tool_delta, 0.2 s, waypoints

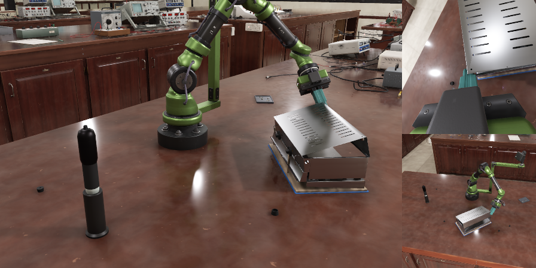R 396 353 1166, 26 72 -64, -96 29 -5, 0. Camera 479, 0 35 94, 100 0 0

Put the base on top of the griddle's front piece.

R500503502500501500500
